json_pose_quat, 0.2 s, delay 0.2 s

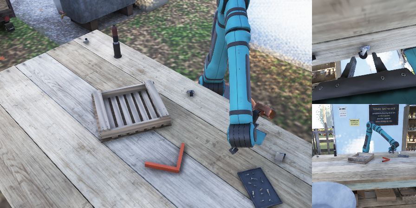R 348 400 34, -79 -7 -62, 9 -100 0, 48. Base. Camera 1161 638 889, -52 -52 -68, -69 72 -1
{"arm": {"position": [0.348, 0.400, 0.034], "rotation": [0.020, 0.898, 0.042, -0.438], "gripper": 0.048}, "base": [0.000, 0.000, 0.000]}

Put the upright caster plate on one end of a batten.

{"arm": {"position": [0.347, 0.399, 0.050], "rotation": [0.018, 0.909, -0.016, -0.416]}}
